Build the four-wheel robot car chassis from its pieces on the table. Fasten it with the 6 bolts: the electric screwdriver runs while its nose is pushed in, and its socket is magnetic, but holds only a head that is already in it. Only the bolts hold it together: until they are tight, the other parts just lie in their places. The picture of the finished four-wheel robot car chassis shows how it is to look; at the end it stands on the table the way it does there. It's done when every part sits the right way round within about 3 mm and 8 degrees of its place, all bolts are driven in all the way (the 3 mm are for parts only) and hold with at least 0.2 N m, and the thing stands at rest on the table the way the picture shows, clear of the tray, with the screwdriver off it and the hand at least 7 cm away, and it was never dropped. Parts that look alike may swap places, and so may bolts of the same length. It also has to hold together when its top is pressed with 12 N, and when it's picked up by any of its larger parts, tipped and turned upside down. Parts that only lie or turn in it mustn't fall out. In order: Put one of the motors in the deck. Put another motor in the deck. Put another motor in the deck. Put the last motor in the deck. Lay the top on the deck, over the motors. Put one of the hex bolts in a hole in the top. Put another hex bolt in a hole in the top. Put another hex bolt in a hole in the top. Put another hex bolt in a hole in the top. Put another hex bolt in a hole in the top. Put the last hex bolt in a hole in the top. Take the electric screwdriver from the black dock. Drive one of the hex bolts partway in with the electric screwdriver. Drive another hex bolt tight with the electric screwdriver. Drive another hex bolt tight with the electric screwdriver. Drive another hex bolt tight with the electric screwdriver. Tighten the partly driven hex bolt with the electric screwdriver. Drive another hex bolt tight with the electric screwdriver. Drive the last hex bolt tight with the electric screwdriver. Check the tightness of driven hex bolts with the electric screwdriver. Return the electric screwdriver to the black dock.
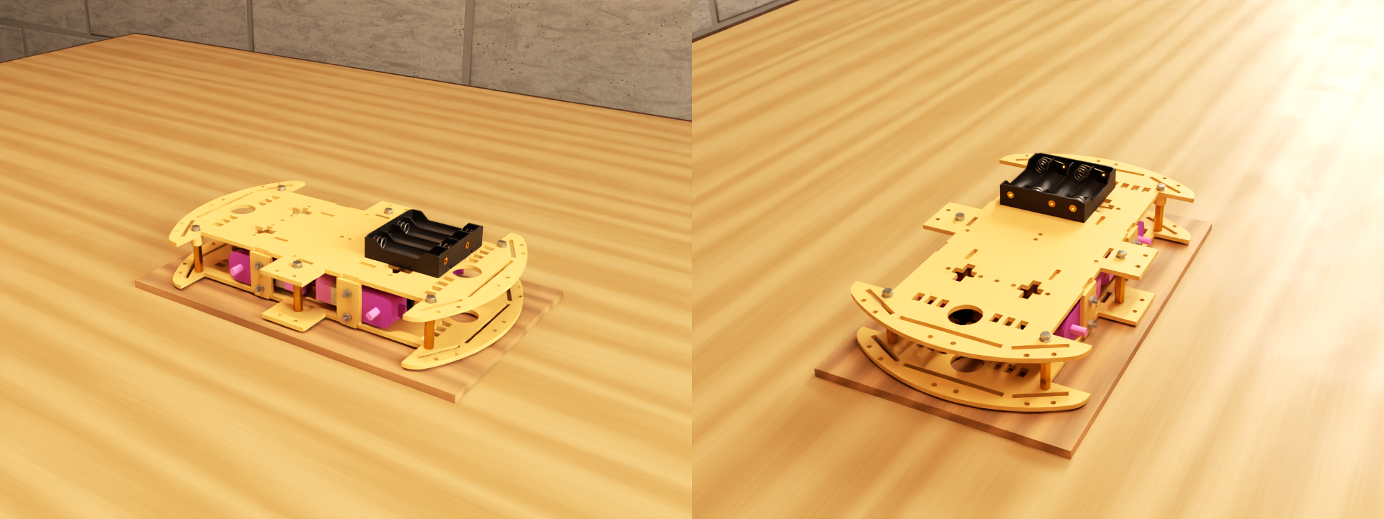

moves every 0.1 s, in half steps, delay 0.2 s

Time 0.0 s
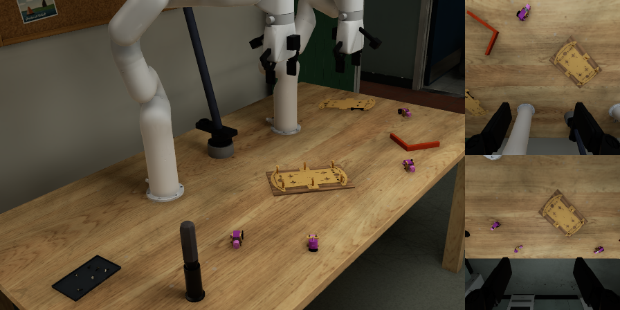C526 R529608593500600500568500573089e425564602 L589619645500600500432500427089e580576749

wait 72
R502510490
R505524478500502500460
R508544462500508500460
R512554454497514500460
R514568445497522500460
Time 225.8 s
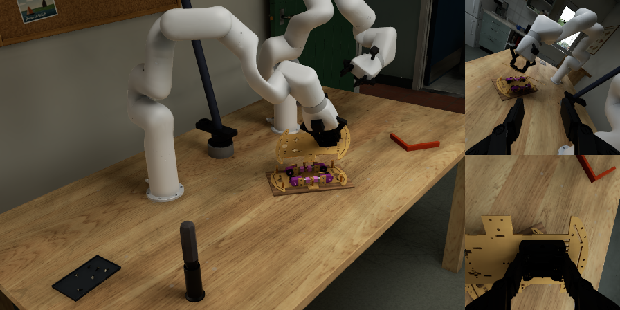C526 R568668618532588535592480467057e457568614 L600640687433509427433451555056e572576695

R494516499473478514500
R496516501473478514500
R496516501474478516500
R496516498476476517500
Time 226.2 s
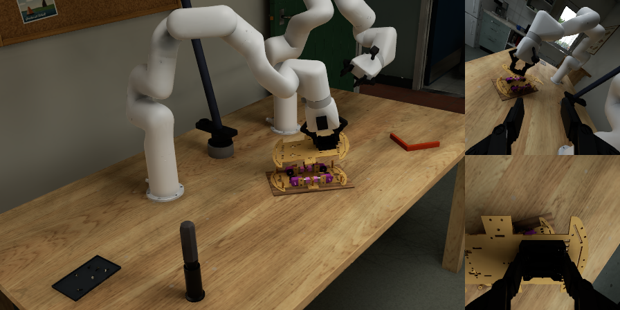C526 R567672618517597519598485489057e461571620 L600640687433509427433451555056e572576695

R497520500477476519500
R497528500478478518500
R497532500483484514500e527526532
R500534500492492506500
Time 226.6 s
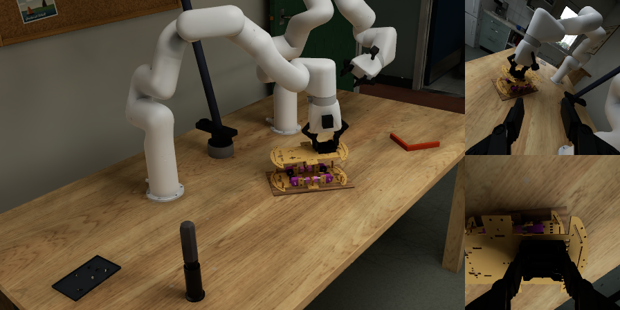C526 R567677618503600503600497507057e467575626 L600640687433509427433451555056e572576695

R500534500
R499528498
R498520501
R501512502
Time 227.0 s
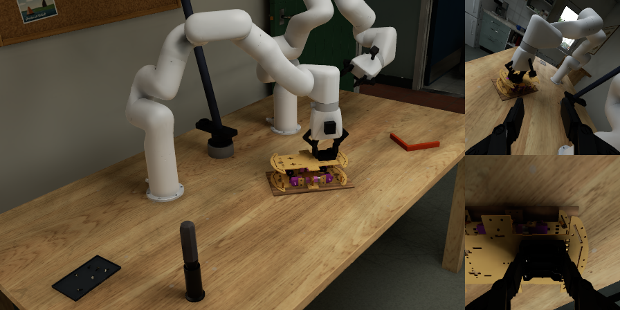C526 R566684618500600500599500511057e470579629 L600640687433509427433451555056e572576695

R500512497
R499510498
R500506500
hold
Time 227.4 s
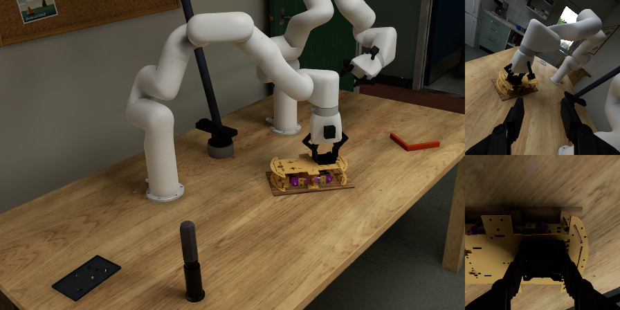C526 R566686618500600500599500511057e471579629 L600640687433509427433451555056e572576695

hold
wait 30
R500504500
R500508500
R499512498
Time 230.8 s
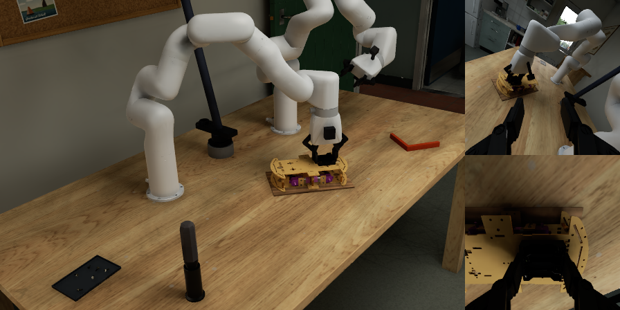C526 R566687618500600500599500511057e471579629 L600640687433509427433451555056e572576695

R499510498498500501500
R499510498
R500508500
R502508499
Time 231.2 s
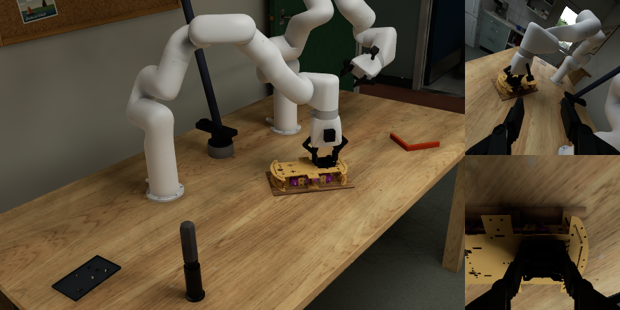C526 R566689618500600500599500511057e472580630 L600640687433509427433451555056e572576695

R500506500
R498504501
hold
R500500500
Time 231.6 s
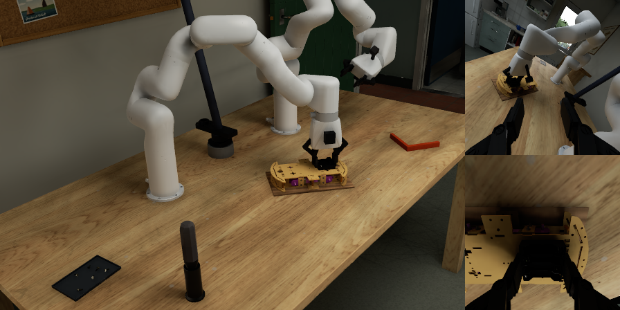C526 R566691618500600499599500511057e473581630 L600640687433509427433451555056e572576695

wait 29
R500500500500500500515
hold
hold
hold
hold
hold
